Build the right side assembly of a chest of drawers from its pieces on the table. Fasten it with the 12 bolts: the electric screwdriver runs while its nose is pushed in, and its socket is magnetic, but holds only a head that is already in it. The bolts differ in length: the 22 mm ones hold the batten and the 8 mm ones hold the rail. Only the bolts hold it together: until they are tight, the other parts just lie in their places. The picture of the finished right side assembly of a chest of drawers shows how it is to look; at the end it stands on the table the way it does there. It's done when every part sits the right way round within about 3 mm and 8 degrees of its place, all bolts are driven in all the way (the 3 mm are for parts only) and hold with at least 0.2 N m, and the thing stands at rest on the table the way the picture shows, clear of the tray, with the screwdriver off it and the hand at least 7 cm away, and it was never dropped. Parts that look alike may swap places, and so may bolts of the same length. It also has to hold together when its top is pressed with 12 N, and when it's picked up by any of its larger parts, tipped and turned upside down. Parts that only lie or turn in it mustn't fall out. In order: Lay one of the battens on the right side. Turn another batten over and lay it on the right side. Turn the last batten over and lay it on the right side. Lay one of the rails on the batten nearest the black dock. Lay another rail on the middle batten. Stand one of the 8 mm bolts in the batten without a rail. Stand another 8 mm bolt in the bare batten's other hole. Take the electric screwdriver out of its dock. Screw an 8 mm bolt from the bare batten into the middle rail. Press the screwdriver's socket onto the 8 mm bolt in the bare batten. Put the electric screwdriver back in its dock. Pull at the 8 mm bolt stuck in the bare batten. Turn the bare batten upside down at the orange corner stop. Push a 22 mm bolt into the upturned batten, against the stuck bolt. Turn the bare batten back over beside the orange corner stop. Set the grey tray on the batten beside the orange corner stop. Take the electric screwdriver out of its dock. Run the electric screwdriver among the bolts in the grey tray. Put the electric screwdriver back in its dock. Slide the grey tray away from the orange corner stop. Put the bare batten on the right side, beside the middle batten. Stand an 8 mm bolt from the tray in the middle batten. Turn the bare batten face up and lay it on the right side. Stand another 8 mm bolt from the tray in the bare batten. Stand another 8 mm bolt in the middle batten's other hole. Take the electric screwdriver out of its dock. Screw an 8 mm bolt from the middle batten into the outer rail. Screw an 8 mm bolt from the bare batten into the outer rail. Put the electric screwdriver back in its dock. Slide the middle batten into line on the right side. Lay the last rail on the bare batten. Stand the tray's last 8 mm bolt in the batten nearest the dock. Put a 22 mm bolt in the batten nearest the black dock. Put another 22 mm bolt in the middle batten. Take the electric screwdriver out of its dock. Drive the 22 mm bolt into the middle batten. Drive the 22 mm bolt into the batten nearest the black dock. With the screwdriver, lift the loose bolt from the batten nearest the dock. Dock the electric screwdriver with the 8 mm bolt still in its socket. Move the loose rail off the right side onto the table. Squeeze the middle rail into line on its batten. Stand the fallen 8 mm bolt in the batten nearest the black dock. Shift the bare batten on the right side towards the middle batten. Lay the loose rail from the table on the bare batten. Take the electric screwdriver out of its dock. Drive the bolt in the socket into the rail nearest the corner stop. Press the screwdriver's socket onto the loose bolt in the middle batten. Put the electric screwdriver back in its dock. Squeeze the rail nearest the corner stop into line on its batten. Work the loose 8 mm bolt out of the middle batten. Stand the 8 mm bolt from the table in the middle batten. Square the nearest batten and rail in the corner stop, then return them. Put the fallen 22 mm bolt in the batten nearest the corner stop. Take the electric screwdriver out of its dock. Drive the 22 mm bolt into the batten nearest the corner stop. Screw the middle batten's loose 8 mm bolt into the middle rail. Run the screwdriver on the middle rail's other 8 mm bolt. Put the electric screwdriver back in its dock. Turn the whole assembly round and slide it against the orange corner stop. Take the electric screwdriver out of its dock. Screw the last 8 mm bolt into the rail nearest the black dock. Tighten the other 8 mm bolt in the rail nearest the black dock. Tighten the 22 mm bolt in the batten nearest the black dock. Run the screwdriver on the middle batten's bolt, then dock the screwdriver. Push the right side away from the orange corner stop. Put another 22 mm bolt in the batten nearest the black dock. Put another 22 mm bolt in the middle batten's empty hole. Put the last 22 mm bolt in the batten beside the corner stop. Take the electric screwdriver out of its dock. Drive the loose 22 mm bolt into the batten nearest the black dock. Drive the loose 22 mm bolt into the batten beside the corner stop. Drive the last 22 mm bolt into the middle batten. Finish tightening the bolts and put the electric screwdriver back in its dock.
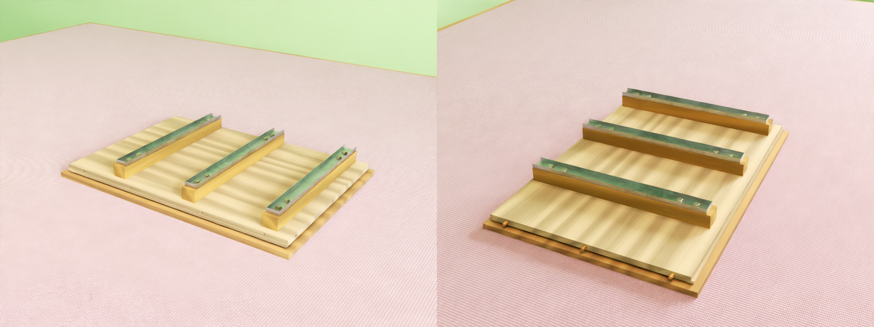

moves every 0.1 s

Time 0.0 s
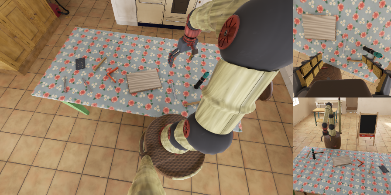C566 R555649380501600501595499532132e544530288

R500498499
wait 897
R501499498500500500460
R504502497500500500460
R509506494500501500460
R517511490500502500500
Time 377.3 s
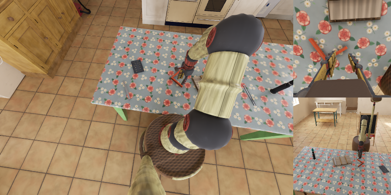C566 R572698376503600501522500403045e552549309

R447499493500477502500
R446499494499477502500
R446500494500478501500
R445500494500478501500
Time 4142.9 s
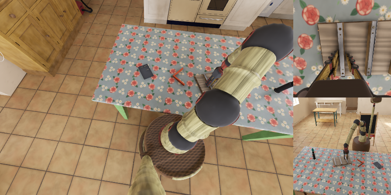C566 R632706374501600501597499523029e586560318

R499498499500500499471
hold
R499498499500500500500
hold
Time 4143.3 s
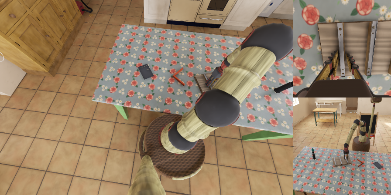C566 R632706374501600501597499523029e586560318

hold
hold
hold
hold
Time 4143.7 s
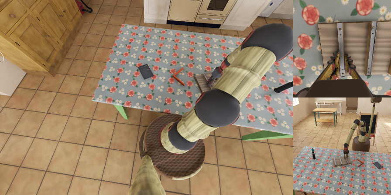C566 R632706374501600501597499523017e586560318

hold
hold
hold
hold
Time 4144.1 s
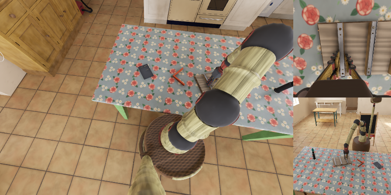C566 R632706374501600501597499523017e586560318

hold
hold
hold
hold
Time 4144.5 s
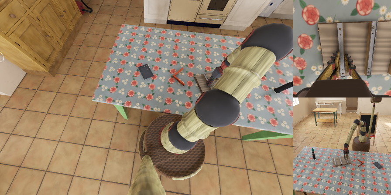C566 R632706374501600501597499523017e586560318

hold
hold
hold
hold
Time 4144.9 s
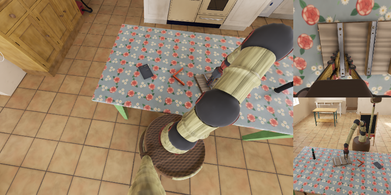C566 R632706374501600501597499523017e586560318

hold
hold
hold
hold
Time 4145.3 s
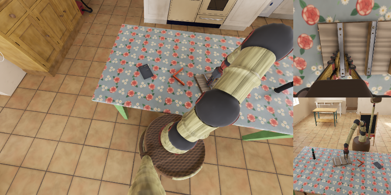C566 R632706374501600501597499523017e586560318

hold
hold
hold
hold
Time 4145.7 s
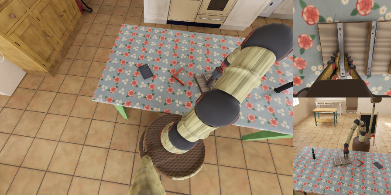C566 R632706374501600501597499523017e586560318

hold
hold
hold
hold
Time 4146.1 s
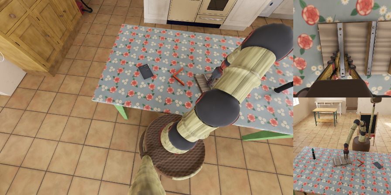C566 R632706374501600501597499523017e586560318

hold
hold
hold
hold
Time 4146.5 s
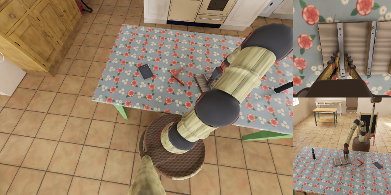C566 R632706374501600501597499523017e586560318

hold
hold
hold
hold
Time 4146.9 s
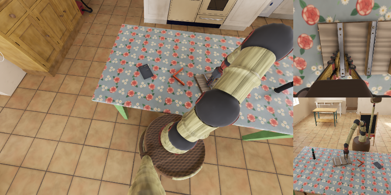C566 R632706374501600501597499523017e586560318

hold
hold
R499498499
R499497500
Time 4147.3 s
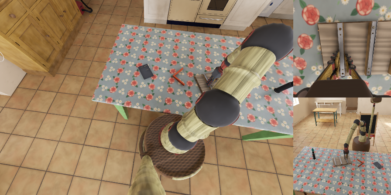C566 R632706374501600501597499523017e586560318

R500495500
R500491500
R500487500
R498485500
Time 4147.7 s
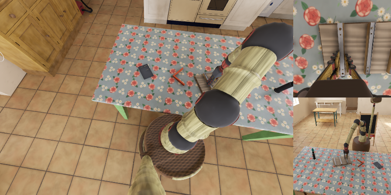C566 R632704374501600501597499523017e585559317

R496484500
R493485501500501500500
R487487503500503500500
R481490506500504500500
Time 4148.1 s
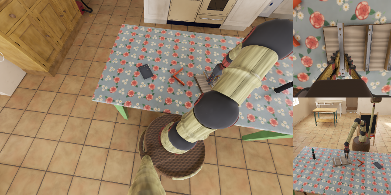C566 R630699375501600501598499521017e582556315

R475494508500504500500
R471496509500504500500
R469498509500505501500
R469498509500505501500
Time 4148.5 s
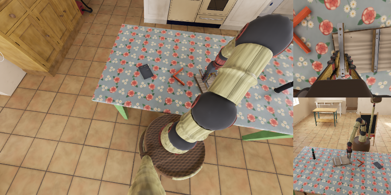C566 R618697379501600501599499514017e576554316

R470500509500505501500
R470500509501505500500
R469500509501506500500
R469499509500506500500
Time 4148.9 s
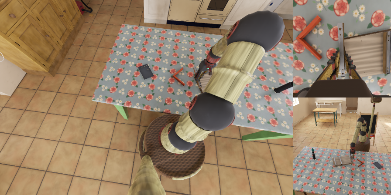C566 R605698383501600501600499506017e570553318

R470499509500505501500
R471499509500504501500
R472500508500505501500
R475502507500505500500
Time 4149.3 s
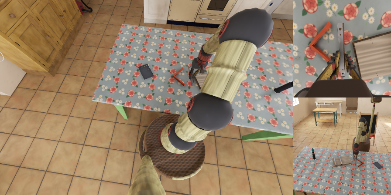C566 R593698387501600500600499498017e564553320

R480505505501503500500
R486506503501502501500
R492506501
R496504501
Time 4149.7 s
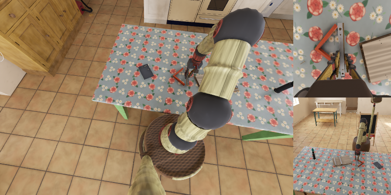C566 R586701389500600501600500495017e562554322

R499502500
hold
hold
R499498499
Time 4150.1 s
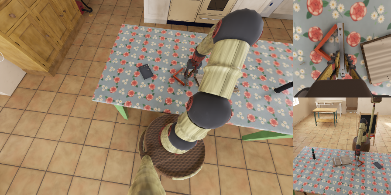C566 R586702390500600501600500495017e562555323

hold
hold
hold
hold
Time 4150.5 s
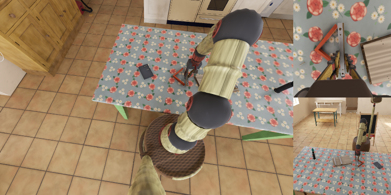C566 R586702390500600501600500495017e562555323

hold
hold
hold
hold
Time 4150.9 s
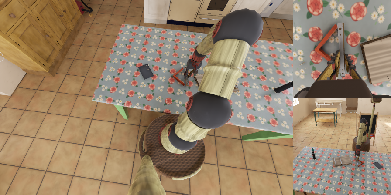C566 R586702390500600501600500495017e562555323

hold
hold
hold
hold
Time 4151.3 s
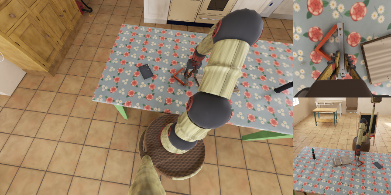C566 R586702390500600501600500495017e562555323

hold
hold
hold
hold
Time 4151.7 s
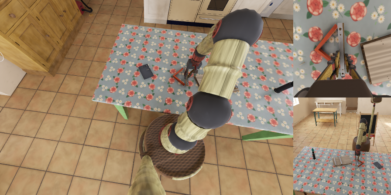C566 R586702390500600501600500495017e562555323

hold
hold
hold
hold
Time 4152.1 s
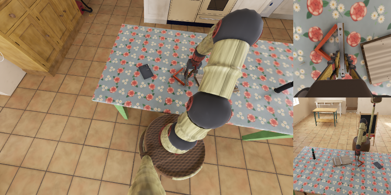C566 R586702390500600501600500495017e562555323

hold
hold
hold
hold
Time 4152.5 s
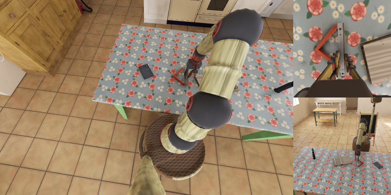C566 R586702390500600501600500495017e562555323

hold
hold
hold
hold
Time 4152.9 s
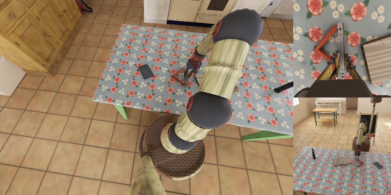C566 R586702390500600501600500495017e562555323

hold
hold
hold
hold
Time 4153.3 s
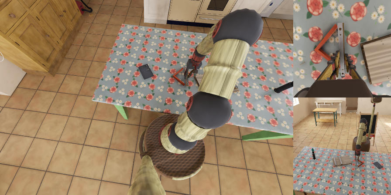C566 R586702390500600501600500495017e562555323

hold
hold
hold
hold
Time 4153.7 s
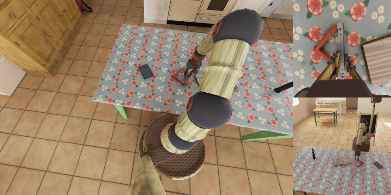C566 R586702390500600501600500495017e562555323

hold
hold
hold
hold
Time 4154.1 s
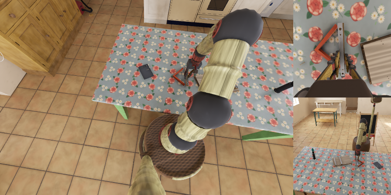C566 R586702390500600501600500495017e562555323

hold
hold
hold
hold
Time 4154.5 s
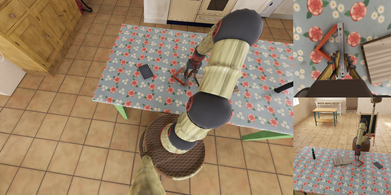C566 R586702390500600501600500495017e562555323

hold
hold
hold
hold
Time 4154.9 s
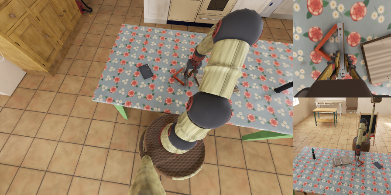C566 R586702390500600501600500495017e562555323

hold
hold
hold
hold
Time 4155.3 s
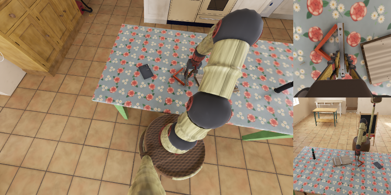C566 R586702390500600501600500495017e562555323

hold
hold
hold
hold
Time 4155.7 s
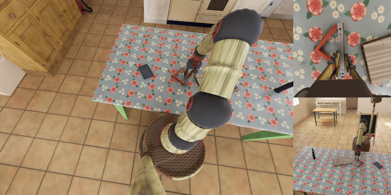C566 R586702390500600501600500495017e562555323

hold
hold
hold
hold
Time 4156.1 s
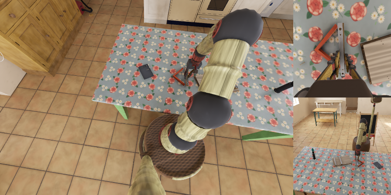C566 R586702390500600501600500495017e562555323

hold
hold
hold
hold
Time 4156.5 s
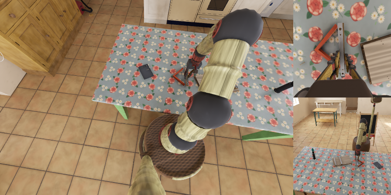C566 R586702390500600501600500495017e562555323

hold
R500499499
R500500500
R500502500
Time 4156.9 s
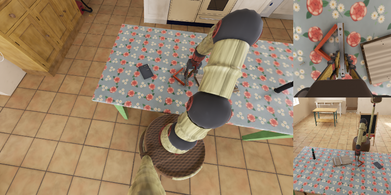C566 R586703390500600501600500495017e563555323

R499505500
R499507500
R499507499
R499506499
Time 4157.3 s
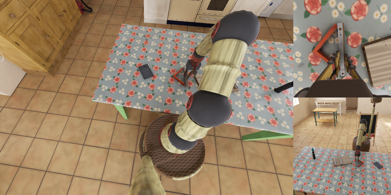C566 R586706390500600501600500495017e563557325

R500505499
R500504499
R500503499
hold
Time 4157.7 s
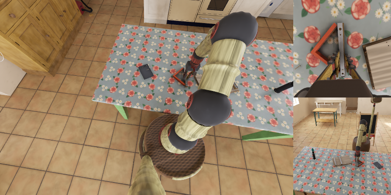C566 R586709390500600501600500495017e564558326

R499499499
hold
hold
hold
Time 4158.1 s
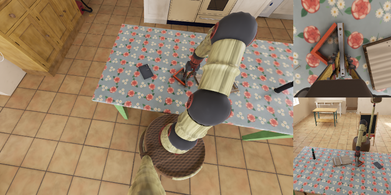C566 R586709390500600501600500495017e564558327

hold
hold
hold
R500499499
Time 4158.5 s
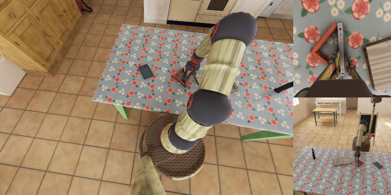C566 R586709390500600501600500495017e564558327

R500500499
R499501499
R499500499
R499500499
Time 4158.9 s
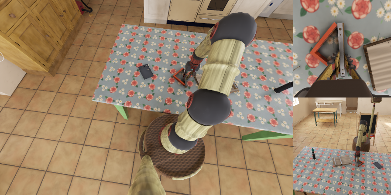C566 R586710390500600501600500495017e564559327

R500500499
R500501499
R500498499
hold
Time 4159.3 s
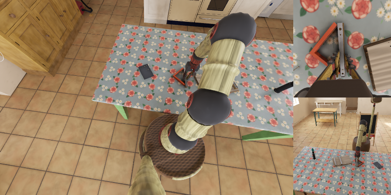C566 R586710390500600501600500495017e564559327

hold
R499498499
hold
hold
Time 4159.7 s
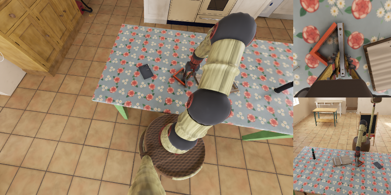C566 R586710390500600501600500495017e564559327

hold
hold
hold
hold
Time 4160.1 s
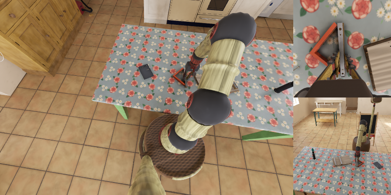C566 R586710390500600501600500495017e564559327

hold
hold
hold
hold
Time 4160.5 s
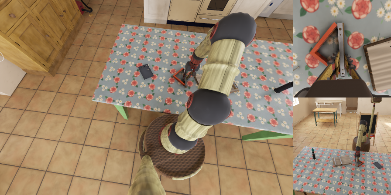C566 R586710390500600501600500495017e564559327

hold
hold
hold
hold
